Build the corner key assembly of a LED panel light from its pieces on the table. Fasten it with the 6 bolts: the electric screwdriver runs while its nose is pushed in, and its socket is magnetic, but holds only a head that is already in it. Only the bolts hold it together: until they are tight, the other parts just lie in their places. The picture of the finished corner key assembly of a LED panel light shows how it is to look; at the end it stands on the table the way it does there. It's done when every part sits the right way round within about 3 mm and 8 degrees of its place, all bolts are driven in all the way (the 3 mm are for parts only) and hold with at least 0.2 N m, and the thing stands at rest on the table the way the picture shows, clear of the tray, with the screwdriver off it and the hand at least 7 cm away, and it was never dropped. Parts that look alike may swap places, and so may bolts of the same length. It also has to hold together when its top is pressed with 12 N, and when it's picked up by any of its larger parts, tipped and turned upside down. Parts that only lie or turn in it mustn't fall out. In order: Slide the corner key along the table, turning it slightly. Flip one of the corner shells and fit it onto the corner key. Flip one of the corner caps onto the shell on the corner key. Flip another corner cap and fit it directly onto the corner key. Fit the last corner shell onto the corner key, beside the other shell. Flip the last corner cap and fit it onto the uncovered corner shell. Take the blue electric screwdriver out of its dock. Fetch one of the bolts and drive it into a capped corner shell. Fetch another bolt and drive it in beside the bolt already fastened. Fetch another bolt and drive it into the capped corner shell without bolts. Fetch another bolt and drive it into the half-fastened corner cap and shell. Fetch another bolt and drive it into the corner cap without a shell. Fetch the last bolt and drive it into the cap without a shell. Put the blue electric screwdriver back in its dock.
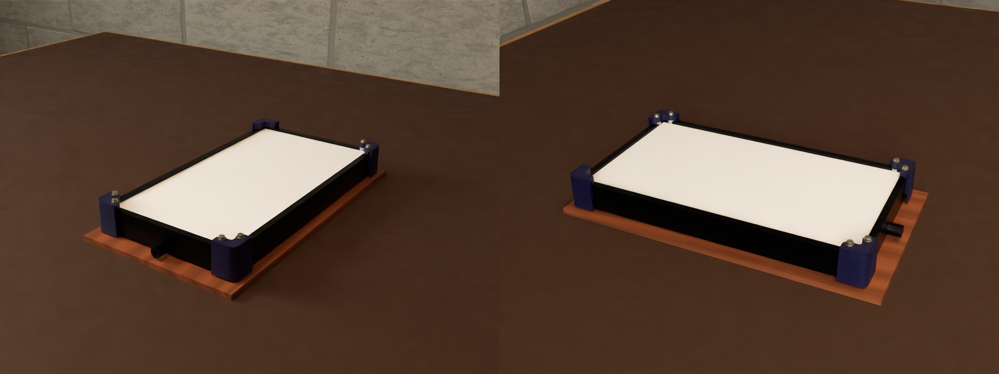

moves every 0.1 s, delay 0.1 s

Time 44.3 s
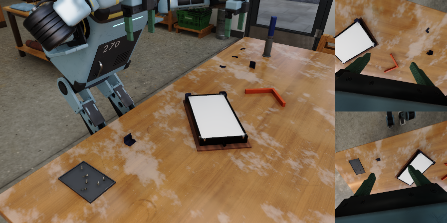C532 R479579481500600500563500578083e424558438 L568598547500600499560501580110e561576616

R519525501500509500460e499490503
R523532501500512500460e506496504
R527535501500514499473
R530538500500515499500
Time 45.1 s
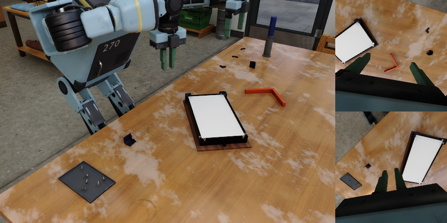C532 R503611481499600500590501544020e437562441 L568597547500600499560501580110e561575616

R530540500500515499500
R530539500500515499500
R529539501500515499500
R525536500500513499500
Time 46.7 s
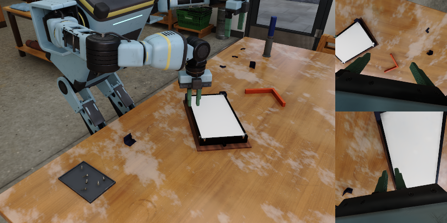C532 R523644481500600500600500510020e453580449 L568597547500600499560501580110e561575616

R500500500
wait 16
R500502500
R500509499
R500515499500500501500
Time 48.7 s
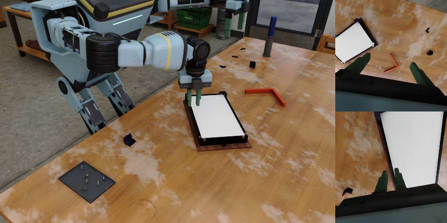C532 R523644481500600500600500510020e453580449 L568597547500600499560501580110e561575616

R500518499
R501517499
R501514500
R500510500
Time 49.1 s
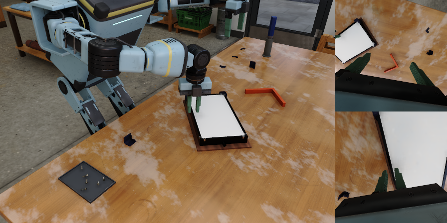C532 R523652480499600500600501510020e454584449 L568597547500600499560501580110e561575616

R500507500
R500505500
R500503500
R500502500
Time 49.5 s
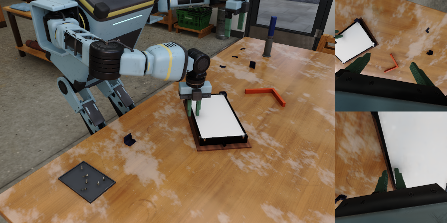C532 R523655481499600500600501510020e454586449 L568597547500600499560501580110e561575616

hold
R500501500500500500480
hold
hold
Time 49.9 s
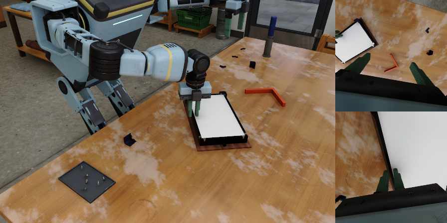C532 R523655481500600500599500510008e454586449 L568597547500600499560501580110e561575616

hold
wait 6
R497501505500502500500
R493501511500504500500
R488501519500507500500
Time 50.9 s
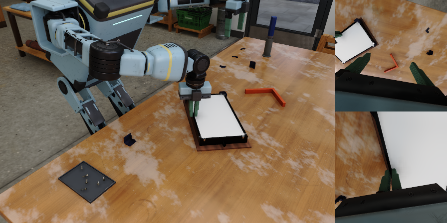C532 R523655481500600500600500509007e454586449 L568597547500600499560501580110e561575616

R485501525500508501500
R484501527501508501500
R483500528501509501500
R483500528501509500500
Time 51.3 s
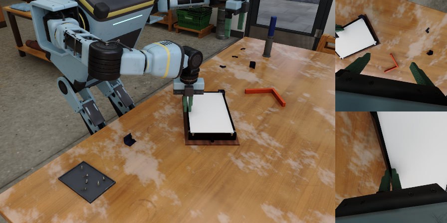C532 R517655490500600499600500497007e454586449 L568597547500600499560501580110e561575616

R484500527501509500500
R484500526501508501500e505498503
R484500527501508501500
R484500527501509500500
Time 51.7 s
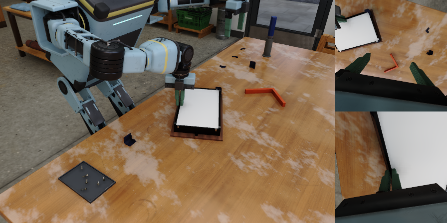C532 R509655503500600500598500481007e456585451 L568598547500600499560501580110e561576616

R484500527501509500500
R484500527501509500500
R484500526501508500500
R486501523501507500500
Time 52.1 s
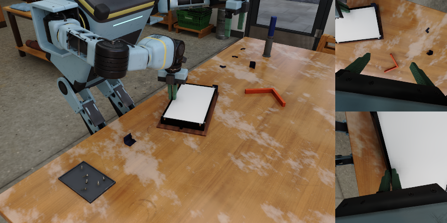C532 R503655513500600500595500468007e458586453 L568597547500600499560501580110e561576616

R489501517501506501500
R492501513501504501500
R495501509500503500500
R497501505
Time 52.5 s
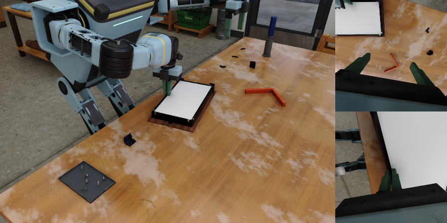C532 R499655521500600500592500460007e461587455 L568597547500600499560501580110e561576616

hold
hold
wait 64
R499501500501500501518 L501501501500499500460
L503504505500497500460e499496507
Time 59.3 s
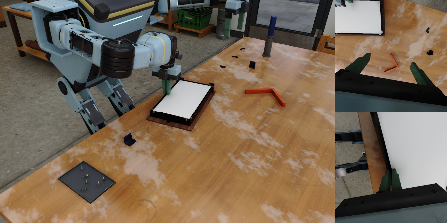C532 R498655522500600500591499459007e461587456 L568597547500600499560501580110e561576616

R500499500 L507507509500495500460e499493515
R502493499 L511511514500492500462e498494520
R499486499 L514516519500489500500e498498522
R501478499 L517514522499486500500e496493527
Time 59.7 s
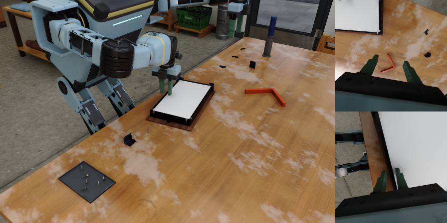C532 R498653522500600500591500459025e461584456 L572601551500600499551501586054e560573624

R499480500 L519522526500484501500
R501482500 L521520528500483500500
R500490500 L522523529500483500500
L523522530500482500500
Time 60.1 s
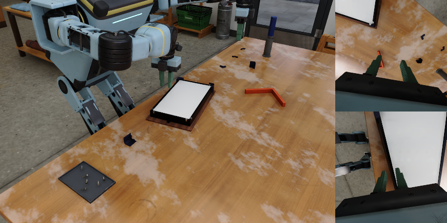C532 R498646522500600500591501459025e461581455 L579609561499600499532501595052e559575633

L522522530500482500500
R500500500 L522522530500482500500
L522522529500482500500e494504519
L522522529500482499500
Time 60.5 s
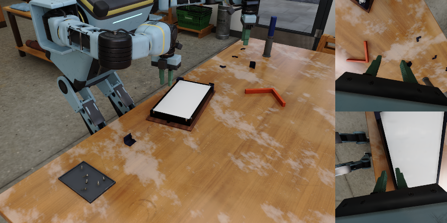C532 R498644522500600500591501459025e461580455 L589619574499600499505501600052e556579643

L523521530500482499500
L522521530500482500500
L522524529500482500500
L522524529500482500500
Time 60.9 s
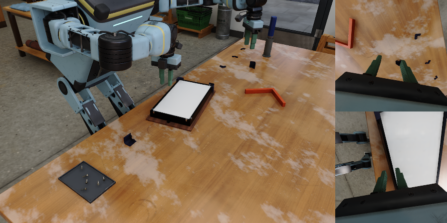C532 R498644522500600500591501459025e461581455 L600630589500600499474501597052e553583651

L520523528501483500500
L518521524501485500500
L515519519500488500500
L512516514500491499500
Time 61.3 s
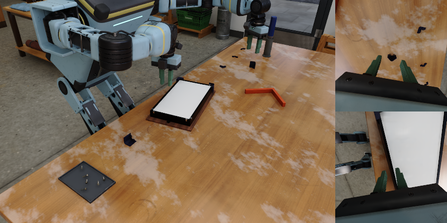C532 R498644522500600500591501459025e461581455 L609640600499600499451500587052e552585653

L508513509500494499500
L504511505500497500500
L502509503500498500500
L501506501
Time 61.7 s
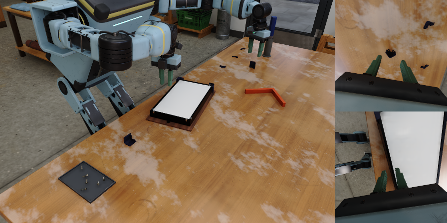C532 R498644522500600500591501459025e461581455 L612645604500600499445500583052e552587653

L500504500
L499503500
L499503500
hold
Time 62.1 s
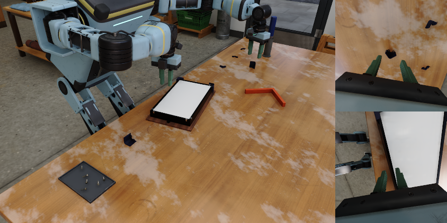C532 R498644522500600500591501459025e461581455 L612647604500600499444501583052e552587653

hold
hold
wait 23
L500503499
L499509498500501500500
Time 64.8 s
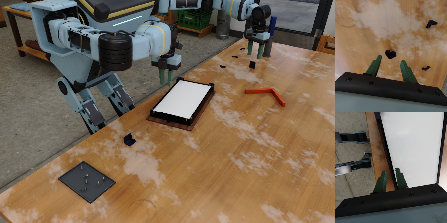C532 R498644522500600500591501459025e461581455 L612647604500600499444501583052e552587653

L499514497
L499515497
L499514498
L499511500
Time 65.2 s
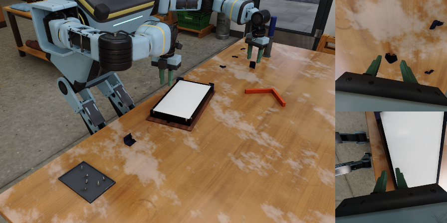C532 R498644522500600500591501459025e461581455 L612653603500600499445501583052e552589652

L499508501
L500505500
L500504500
L500503500
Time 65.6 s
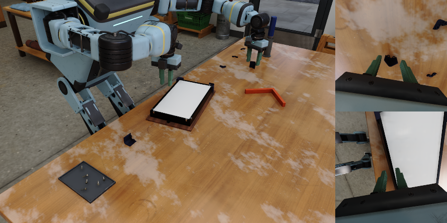C532 R498644522500600500591501459025e461581455 L611656603500600499445501583052e552590652

L500502500
hold
L500501500500500500497
hold
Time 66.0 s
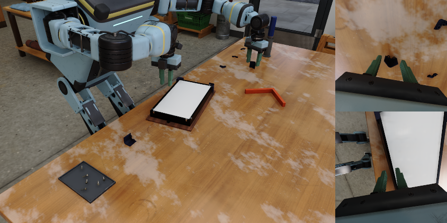C532 R498644522500600500591501459025e461581455 L611657603500600499445501583052e552591652

L500500500500500500497
hold
L500500500500500500497
hold
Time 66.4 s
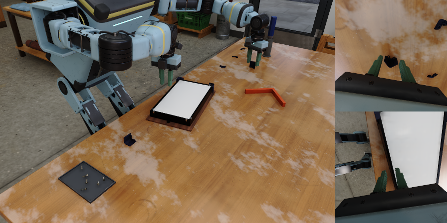C532 R498644522500600500591501459025e461581455 L611657603500600499445501583043e552591652

L500500500500500500497
hold
L500500500500500501497
hold
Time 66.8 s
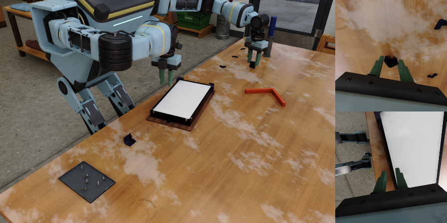C532 R498644522500600500591501459025e461581455 L611657603499600499445500583038e553591651

L500500500500500500497
hold
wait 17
R501500499501500499528 L500496500
R502498497503499497500 L500490500
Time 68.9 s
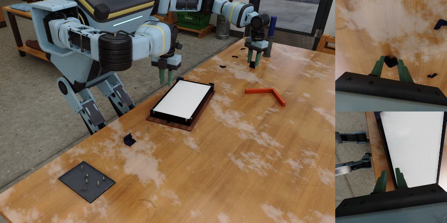C532 R498644522500600501591500459025e461581455 L611657603499600499445500583037e553591651

R504497495505498496500 L499483498
R506496493508498494500 L496476493498501501500
R507495491510498492500 L489474485495501504500
R508493490512497491500e473506479 L480478475491501507500e500493501
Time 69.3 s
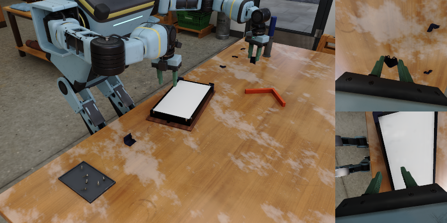C532 R500643520508599510592497461053e456583450 L610649601498600497445501584037e552589652

R510492489513497490500 L474481466488502509500
R511491487514497488500 L470485461486502510500
R510491487514497488500 L469490459486502510500
R510490487514497488500 L468492458485502511500
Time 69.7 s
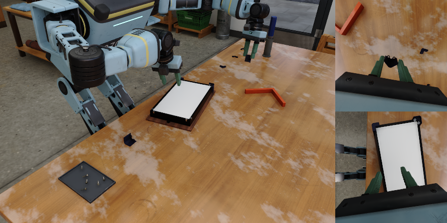C532 R504639514522593530593489464053e443587441 L598641586485597479447510584037e552587652

R510490487514497487500 L468491458485502511500e501503497
R510490487514497487500 L469490459485502510500
R509490487514497487500 L470489459484501510500
R510490486513497487500 L469490459484501510500
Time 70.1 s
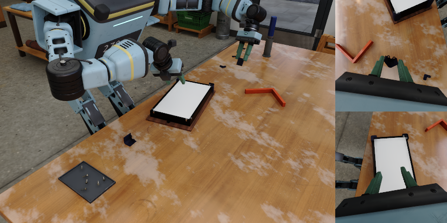C532 R508634509537578550591479465053e428594436 L584637568470586459447520582037e553589651

R510489486513497487500 L468490459484502510500
R510488487514498487500 L469490460484502510500e502507493
R510488486514498487500 L470489461485501510500
R509488485513498487500 L470489461485501510500
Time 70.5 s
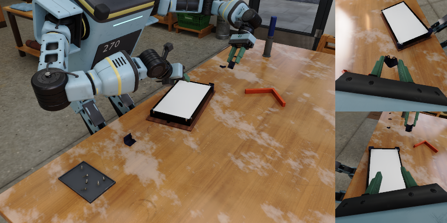C532 R513629503549558565587468463053e417601434 L570632550457569442445531578037e554593648

R509489485513499486500 L470489460484501509500
R509489485513499486500 L470488460484501509500
R509489485512499486500 L469487461484501509500
R509488485512499486500 L470488462484501509500e501517484
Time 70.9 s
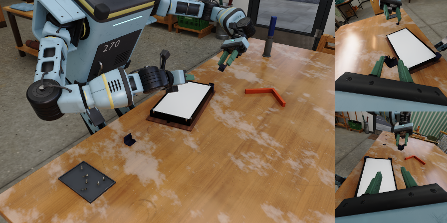C532 R517624496557533575581459458053e411611436 L557627532447547429441540570037e555599643

R509488487512499486500 L471488462484500509500
R510489491511499488500 L471489462485500509500
R511491496509500490500 L472490465486501509500
R511493501507500492500 L477491471487500508500e494530479
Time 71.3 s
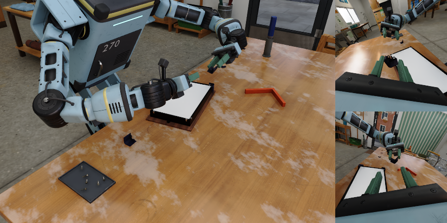C532 R521619491560509580572451451053e411622442 L543622516441522422436547561037e555608634

R510496505505500495500e509509506 L482492477489499506500
R508498507 L486494482492500504500e493520485
R506499507 L490495487495500503500
R504501506 L492498491497500502500e493515491
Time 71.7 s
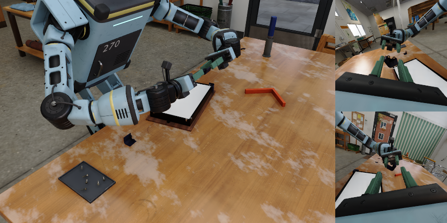C532 R525618493560500580569450448053e415626444 L536619506440505420432549554037e552619626

R503500504 L494498494497500502500
R502500503 L496499496
R501500502 L498499497498500501500
L498499497
